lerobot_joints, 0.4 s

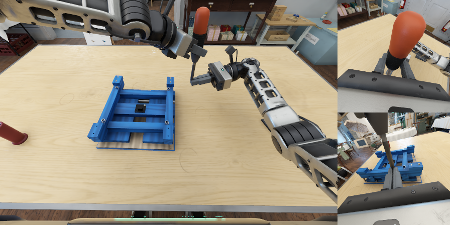R joints 45 20 -22 57 -70 94 -84, 515 -95 132, -16 97 -17, 99 16 0, 2. L joints 111 23 -113 100 -105 15 36, 516 -90 256, 43 -76 -49, -87 -49 0, 36. Torso joints 348. Base. Head 0 52. Camera 115 0 453, 61 0 -79, 0 -100 0
{"right_j1.pos": 44.5, "right_j2.pos": 20.2, "right_j3.pos": -21.7, "right_j4.pos": 57.2, "right_j5.pos": -69.7, "right_j6.pos": 94.2, "right_j7.pos": -84.3, "right_grip.pos": 2, "left_j1.pos": 111.3, "left_j2.pos": 23.3, "left_j3.pos": -113.2, "left_j4.pos": 99.9, "left_j5.pos": -104.5, "left_j6.pos": 15.3, "left_j7.pos": 35.6, "left_grip.pos": 33, "t1.pos": 347.6, "forward.pos": 0.0, "left.pos": 0.0, "turn_left.pos": 0.0, "pan.pos": 0.1, "tilt.pos": 52.1}

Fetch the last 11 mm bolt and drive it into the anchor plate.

{"right_j1.pos": 44.5, "right_j2.pos": 20.2, "right_j3.pos": -21.5, "right_j4.pos": 57.3, "right_j5.pos": -69.5, "right_j6.pos": 94.3, "right_j7.pos": -84.2, "right_grip.pos": 0, "left_j1.pos": 111.6, "left_j2.pos": 23.3, "left_j3.pos": -113.3, "left_j4.pos": 100.0, "left_j5.pos": -103.6, "left_j6.pos": 15.2, "left_j7.pos": 34.9, "left_grip.pos": 24, "t1.pos": 347.8, "forward.pos": 0.0, "left.pos": 0.0, "turn_left.pos": 0.0, "pan.pos": 0.1, "tilt.pos": 52.1}
